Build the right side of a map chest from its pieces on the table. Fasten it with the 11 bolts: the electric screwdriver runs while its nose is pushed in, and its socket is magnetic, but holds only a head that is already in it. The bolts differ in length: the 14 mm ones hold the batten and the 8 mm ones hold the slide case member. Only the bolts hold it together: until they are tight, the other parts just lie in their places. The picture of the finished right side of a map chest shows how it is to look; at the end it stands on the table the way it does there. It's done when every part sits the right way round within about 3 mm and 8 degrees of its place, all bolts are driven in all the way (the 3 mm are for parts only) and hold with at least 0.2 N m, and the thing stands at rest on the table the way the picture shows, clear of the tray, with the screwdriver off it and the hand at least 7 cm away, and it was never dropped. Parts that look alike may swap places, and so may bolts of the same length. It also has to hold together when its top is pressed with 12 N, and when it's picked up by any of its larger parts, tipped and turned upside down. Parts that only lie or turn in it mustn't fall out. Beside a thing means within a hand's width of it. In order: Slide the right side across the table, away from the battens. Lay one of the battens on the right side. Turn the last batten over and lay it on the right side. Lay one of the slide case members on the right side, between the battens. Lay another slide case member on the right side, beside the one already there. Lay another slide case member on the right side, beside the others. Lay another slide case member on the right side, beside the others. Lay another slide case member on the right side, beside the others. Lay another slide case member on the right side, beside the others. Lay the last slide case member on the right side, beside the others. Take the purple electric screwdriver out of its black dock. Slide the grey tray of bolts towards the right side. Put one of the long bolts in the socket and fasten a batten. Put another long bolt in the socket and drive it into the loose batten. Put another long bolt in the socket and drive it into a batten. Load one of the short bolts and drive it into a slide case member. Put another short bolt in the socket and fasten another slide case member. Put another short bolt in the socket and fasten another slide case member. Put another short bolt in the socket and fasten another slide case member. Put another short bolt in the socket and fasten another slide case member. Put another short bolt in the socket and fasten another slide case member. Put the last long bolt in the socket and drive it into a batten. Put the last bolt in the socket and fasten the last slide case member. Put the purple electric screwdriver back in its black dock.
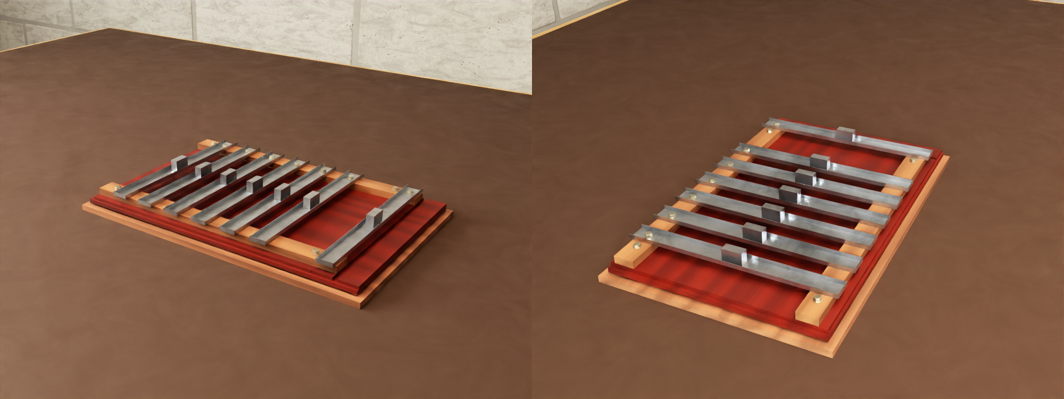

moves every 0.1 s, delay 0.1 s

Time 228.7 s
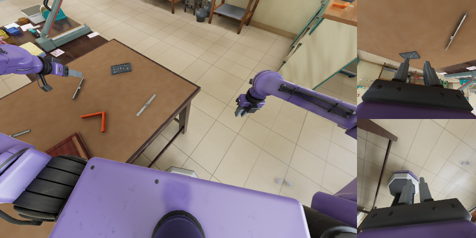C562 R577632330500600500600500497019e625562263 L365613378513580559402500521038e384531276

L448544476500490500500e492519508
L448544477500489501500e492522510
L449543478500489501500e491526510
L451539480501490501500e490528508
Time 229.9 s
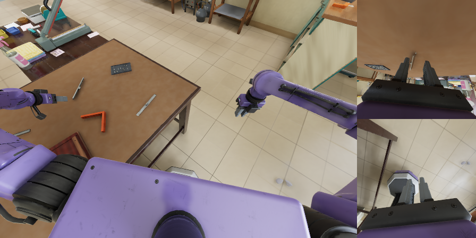C562 R577632330500600500600500497019e625562263 L330642363498579561400500498038e377550280

hold
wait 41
L500501503
L500503507
L500507514
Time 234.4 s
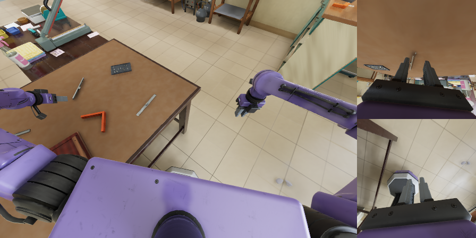C562 R577632330500600500600500497019e625562263 L330642363498579561400499497038e377550280

L501510521
L501513528
L501515531
L500516530
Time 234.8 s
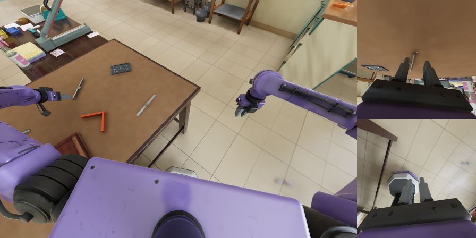C562 R577632330500600500600500497019e625562263 L330645370498579561400499498038e377555284

L500517527501501500500
L500517522
L501516517
L501513511
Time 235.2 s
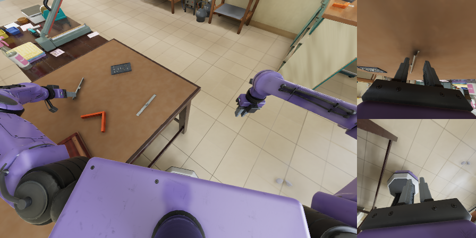C562 R577632330500600500600500497019e625562263 L330651379499579561400499499038e380565291

L501510506
L501507503
hold
hold
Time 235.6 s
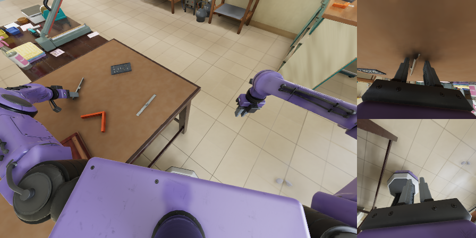C562 R577632330500600500600500497019e625562263 L330654381499579561400499499038e382571295

L500501501
L500501500500500500462
hold
hold
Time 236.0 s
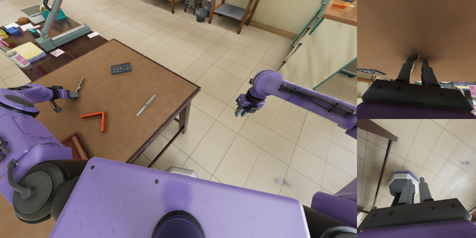C562 R577632330500600500600500497019e625562263 L330654381499579562400499499014e382572295

L500500500
hold
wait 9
L501499499
L502499497
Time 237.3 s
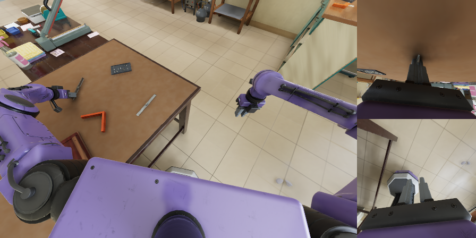C562 R577632330500600500600500497019e625562263 L330655381499579562400499499003e382572295

L504499494
L507500491
L511499487
L515499483
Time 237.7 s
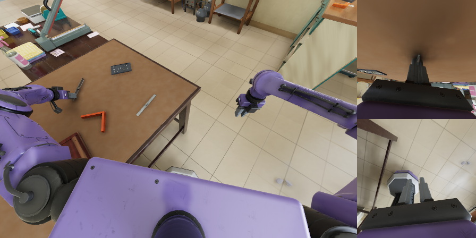C562 R577632330500600500600500497019e625562263 L332654379499579561400499498003e381569293

L519499478
L521500474
L522501472
L522501471
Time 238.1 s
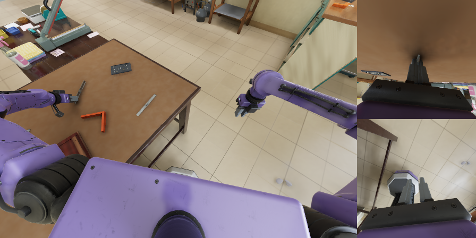C562 R577632330500600500600500497019e625562263 L337654372498579562400499498003e377561286

L522501471
L521501471
L521500470e498479481
L522500470
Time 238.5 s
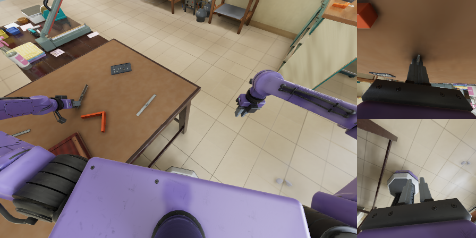C562 R577632330500600500600500497019e625562263 L344654363498579562400499498003e375554278

L521500472
L518500476
L512499482
L509500488499500499535
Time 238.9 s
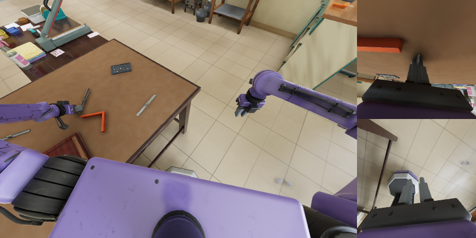C562 R577632330500600500600500497019e625562263 L351654354499579562400500498003e375548273

L505500493
hold
hold
hold
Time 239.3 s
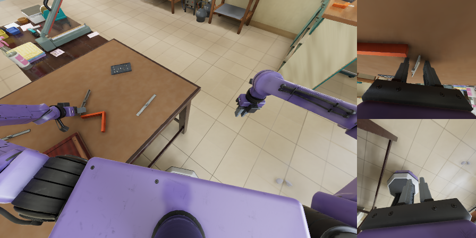C562 R577632330500600500600500497019e625562263 L352654352499579561400500498038e376545273

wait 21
L500498500
L500495500e504494505
L502491501
L506487503500501500500e511484511
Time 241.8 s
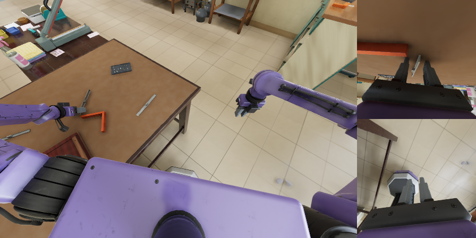C562 R577632330500600500600500497019e625562263 L352654352499579561400500498038e376544273

L513483507500503500500e515480515
L522481511499506500500e520477521
L533481516499509501500e525476526
L545483520498511500500
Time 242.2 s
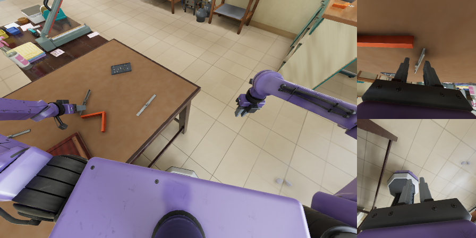C562 R577632330500600500600500497019e625562263 L355649354501579561400500501038e380539277

L554485523498513500488e527480525
L559485526499514500500
L560485527499514500500e526485520
L560485527500514500500
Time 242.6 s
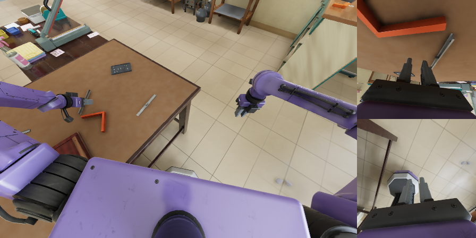C562 R577632330500600500600500497019e625562263 L371644361508580559401500514026e389532285

L561486527500514499500
L561485529500515499500
L560485529500514499500e530491523
L559485529501514500500
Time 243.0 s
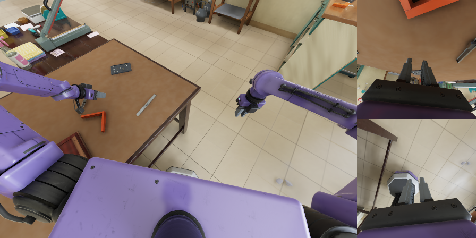C562 R577632330500600500600500497019e625562263 L390639370517580557404500529026e396528291

L556485528501513499500
L551486525502512499500
L541488520501510499500
L531491514501508499500
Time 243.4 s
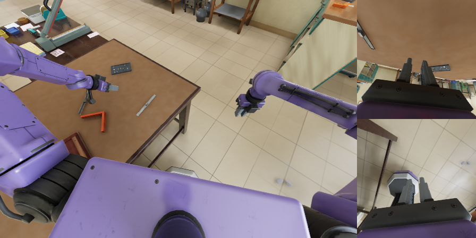C562 R577632330500600500600500497019e625562263 L408634379526580555410500543026e406526297

L520494509
hold
L504498502
hold
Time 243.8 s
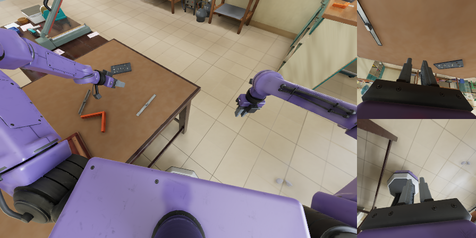C562 R577632330500600500600500497019e625562263 L417632383530579553413500549026e409526300

hold
hold
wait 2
L501499500500501499500
L504497502500502497500
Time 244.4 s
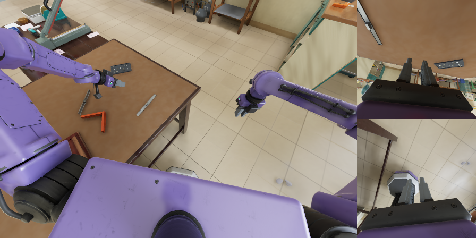C562 R577632330500600500600500497019e625562263 L417632383530579553413500549026e410525300

L507495503499504494500e492505499
L508493503497505491500e486508498
L507492502495506490500e480511496
L503491499492506490500e476513494
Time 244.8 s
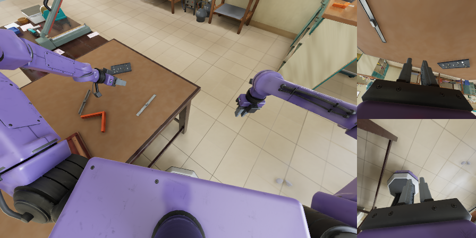C562 R577632330500600500600500497019e625562263 L419630384538577551415507553026e408527300

L496492495489506491500e473517492
L485495491486504493500e470519491
L472499487482502497500e469522490
L457503483480498502500e469524488
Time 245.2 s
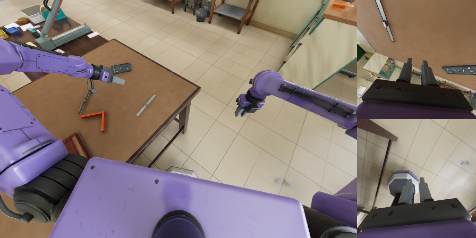C562 R577632330500600500600500497019e625562263 L417628383548579538420522556026e400531297

L441508479477494507500e470526487
L427511477477489512500e472527486
L417512474477484516500e474527486
L411513473478480520500e476526486
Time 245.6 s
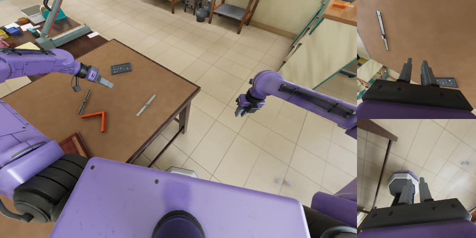C562 R577632330500600500600500497019e625562263 L399630376540589521415528544026e390539293

L410511471480477521500e479524486
L413509471483476522500e483521488
L422507472486477520500e486518489
L435505475489480518500e490515491
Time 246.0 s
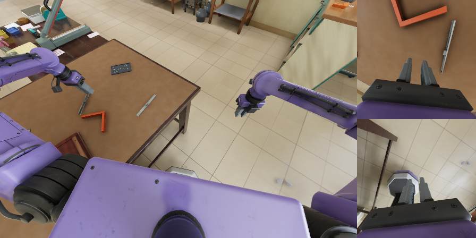C562 R577632330500600500600500497019e625562263 L371634367516598507402514517026e382548289

L451503480492484514500
L469502487495490509500e496507496
L484500494
L495499498499498502500
